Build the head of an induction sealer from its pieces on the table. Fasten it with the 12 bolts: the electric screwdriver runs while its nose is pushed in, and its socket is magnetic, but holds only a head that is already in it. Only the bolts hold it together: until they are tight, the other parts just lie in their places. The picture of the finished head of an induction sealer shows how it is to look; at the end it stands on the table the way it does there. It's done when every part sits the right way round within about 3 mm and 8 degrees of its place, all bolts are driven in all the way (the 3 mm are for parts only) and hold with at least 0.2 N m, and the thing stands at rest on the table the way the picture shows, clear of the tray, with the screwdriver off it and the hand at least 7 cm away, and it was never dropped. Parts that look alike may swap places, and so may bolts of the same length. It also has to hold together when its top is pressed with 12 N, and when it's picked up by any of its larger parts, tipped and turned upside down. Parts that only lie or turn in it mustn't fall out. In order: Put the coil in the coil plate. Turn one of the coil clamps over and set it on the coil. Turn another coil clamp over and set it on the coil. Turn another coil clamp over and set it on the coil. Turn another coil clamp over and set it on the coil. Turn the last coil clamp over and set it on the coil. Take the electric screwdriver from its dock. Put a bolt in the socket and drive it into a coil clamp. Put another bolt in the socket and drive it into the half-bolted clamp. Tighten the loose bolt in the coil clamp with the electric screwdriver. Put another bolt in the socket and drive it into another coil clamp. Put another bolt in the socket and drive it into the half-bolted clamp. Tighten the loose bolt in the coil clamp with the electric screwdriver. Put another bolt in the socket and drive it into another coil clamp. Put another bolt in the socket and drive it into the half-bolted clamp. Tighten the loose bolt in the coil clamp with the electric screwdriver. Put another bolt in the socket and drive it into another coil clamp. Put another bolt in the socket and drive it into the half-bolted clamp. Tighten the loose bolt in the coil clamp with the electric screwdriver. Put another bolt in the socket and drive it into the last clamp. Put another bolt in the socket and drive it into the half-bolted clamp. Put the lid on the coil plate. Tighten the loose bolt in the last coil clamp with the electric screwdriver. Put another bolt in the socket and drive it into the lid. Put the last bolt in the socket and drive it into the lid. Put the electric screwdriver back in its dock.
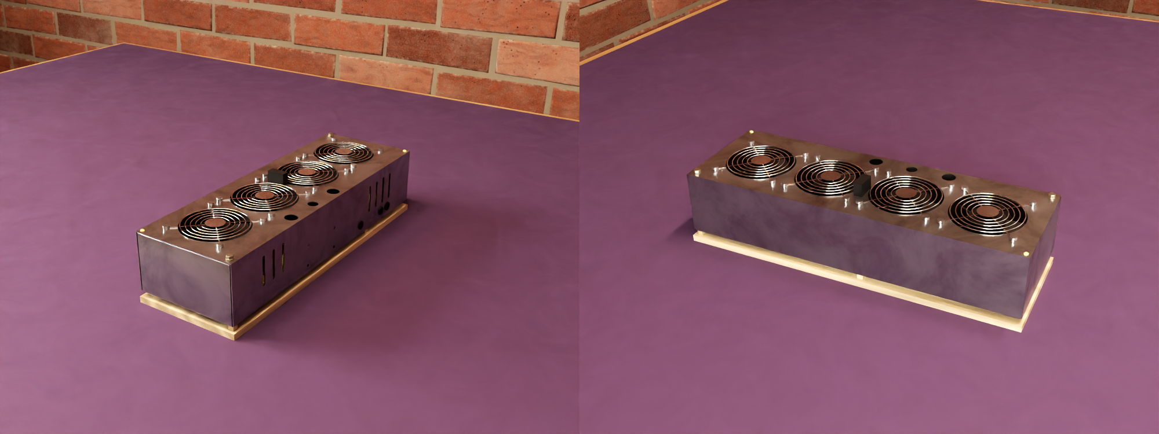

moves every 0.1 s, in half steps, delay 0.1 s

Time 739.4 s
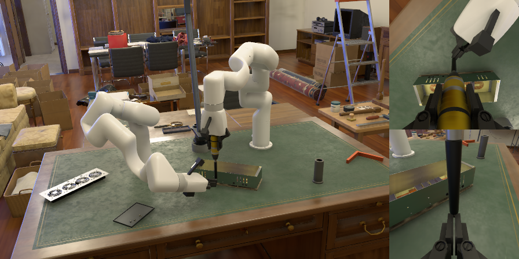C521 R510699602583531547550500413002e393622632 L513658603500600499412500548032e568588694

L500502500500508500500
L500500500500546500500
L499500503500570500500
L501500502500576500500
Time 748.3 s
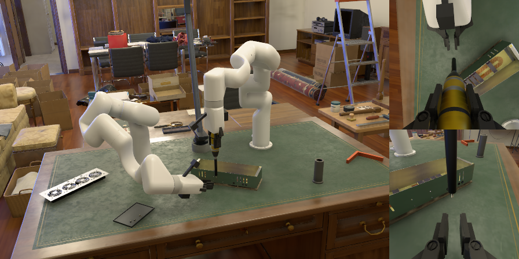C521 R503700598583530547549500413016e391622633 L514655606499600500458500591032e571586697

R477494488511506512495 L532498576
R479494491524512526500 L538498591
R470500487535518538500 L540498595
R463502484545526548500 L542502598
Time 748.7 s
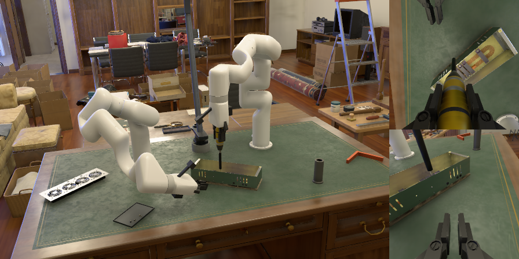C521 R497699595581537545540521411011e392616635 L520654624499600499458500591032e575578715

R462500482550532552500 L540512595
R459500480551538554500 L537530587
R458504482551540554500 L532544576
R459502484548542553500 L523552553
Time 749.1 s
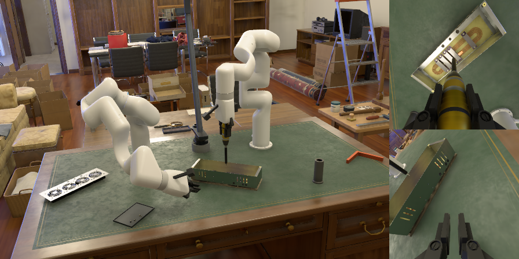C521 R489699592576551541503560420011e400605640 L528660641499600499458500591032e577576734

R458502482548548553500 L514550533
R460502481547550551500 L508540514
R461504483546552550500 L502526503
R460502481541554548500
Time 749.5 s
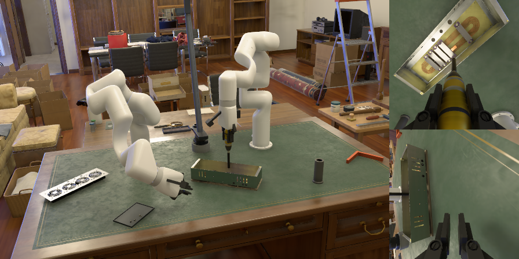C521 R481700588568564535455575452011e407596645 L530669646499600500458500591032e577576736

R456502483540556546500 L500504500
R453502483540560546500
R454502480537562546500
R459500480533562543500
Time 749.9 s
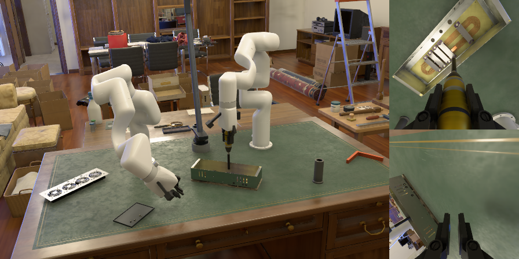C521 R472700584559576528421562498011e413591650 L530669646499600500458500591032e577576736

R457502481532566541500
R455502482529568539500
R458502482529572539500
R458500482525572536500
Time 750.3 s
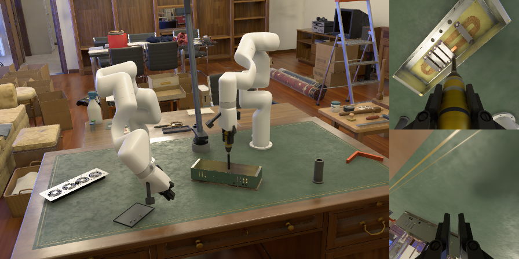C521 R463700580548586520419533549011e418588654 L530669646499600500458500591032e577576736

R458502482524572535500
R458500482520574532500
R458502482518576531500
R457500481515578531500
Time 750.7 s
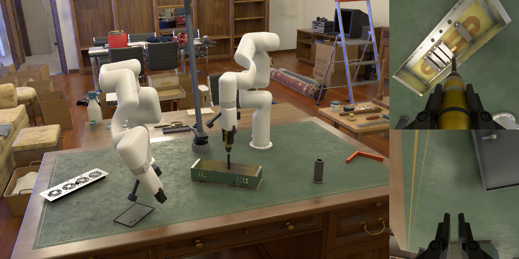C521 R454700576536593512452508587011e421586657 L530669646499600500458500591032e577576736

R458502482513580527500
R458500482509580525500
R457500481507582524500
R460500481506580522500
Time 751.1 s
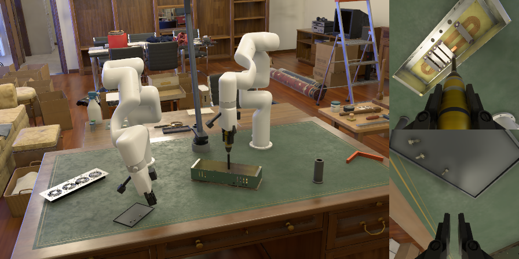C521 R446700572523597502506496600011e424584659 L530669646499600500458500591032e577576736

R459502484504578519500
R461500483500570516500
R470504487498556513500
R483512491498536508500
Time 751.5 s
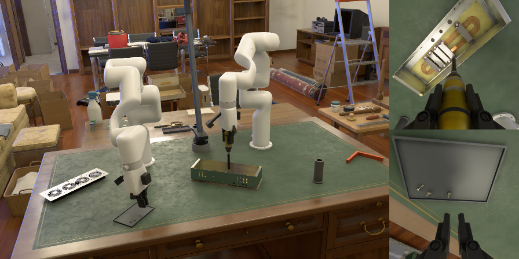C521 R438701569511599495553498585011e426584660 L530669646499600500458500591032e577576736

R491518496498520505500
R496512500499510503500
R500504500
hold
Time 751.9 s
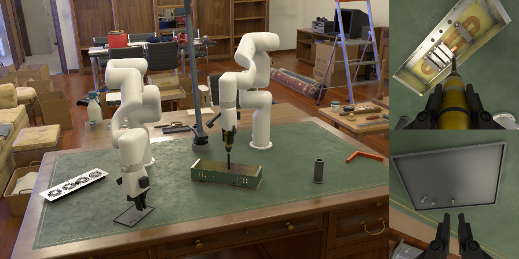C521 R437703568508599493561500579011e427584659 L530669646499600500458500591032e577576736

hold
hold
hold
hold
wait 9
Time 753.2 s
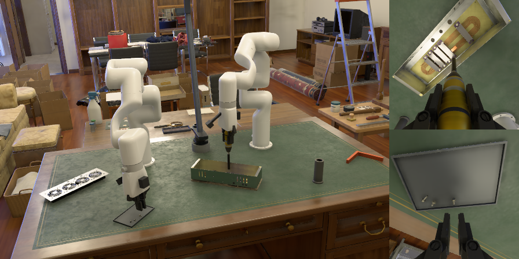C521 R437703568508599493561500579011e427584659 L530669646499600500458500591032e577576736

hold
hold
hold
hold
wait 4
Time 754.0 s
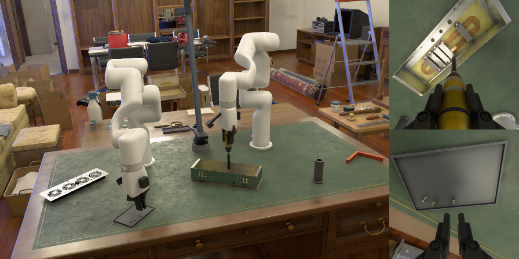C521 R437703568508599493561500579011e427584659 L530669646499600500458500591032e577576736

hold
hold
hold
hold
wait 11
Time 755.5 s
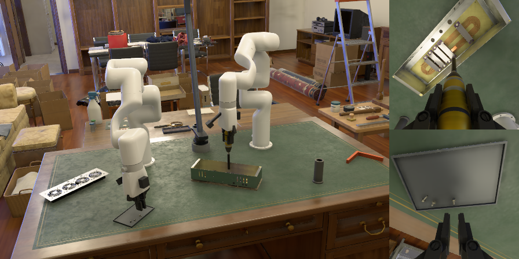C521 R437703568508599493561500579011e427584659 L530669646499600500458500591032e577576736

hold
hold
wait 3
R500502500499500498500
R500512500491498489500 L500504500
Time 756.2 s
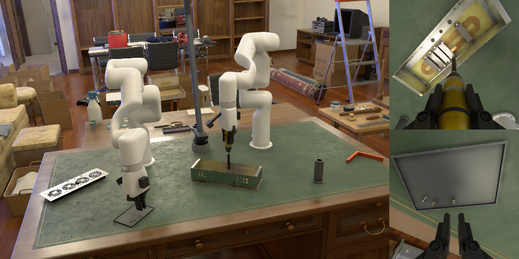C521 R437703568509599493561500579011e427584659 L530669646499600500458500591032e577576736

R498524501486498480500 L500508500
R495534503485498478500 L500512500
R498534501485498481500e472508486 L497510499
R499528503 L498508501
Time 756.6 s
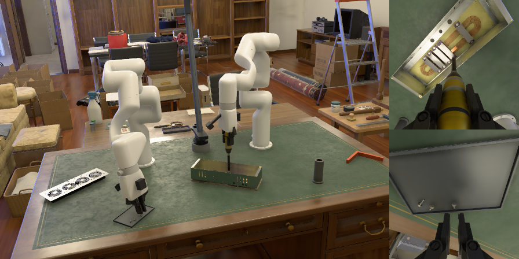C521 R436709568522596484559500580011e423585657 L530671646499600500458500591032e577576735

R498518501 L498506501
R503506498
R497508502 L502500499
R498504501
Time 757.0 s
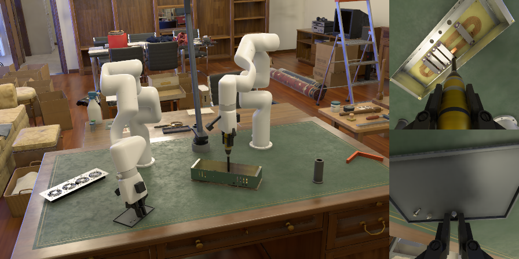C521 R436712569523596483559500580011e422586656 L529672646499600500458500591032e577576735

L503500501
R498502501
R498502501500500500495 L498498501
L498500501
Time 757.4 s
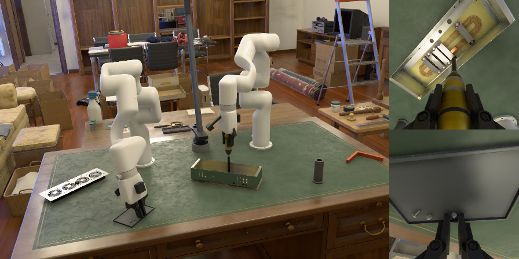C521 R436712569523596483559500580011e421586656 L530673646499600500458500591032e577576735

hold
R500502500500500500504
R498502501501500502500 L500500500
R491502508508500509500 L498500501
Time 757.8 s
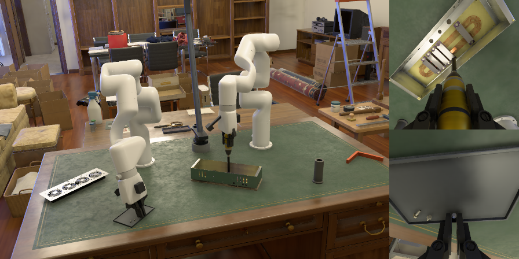C521 R436712569523596483559500580006e422586656 L530673646499600500458500591032e577576735

R482500513515500519500
R478502515517500522500
R483502510513500518500 L500500500
R490502506507500512500 L502502499
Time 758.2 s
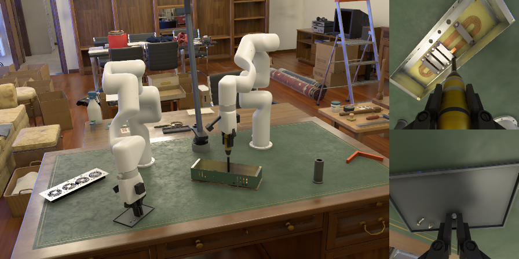C521 R432712571511599492559500580007e425586656 L529673646499600500458500591032e577576735

R495502503503500505515 L502502499
R500500500501500502504 L501500497
L497500499
hold
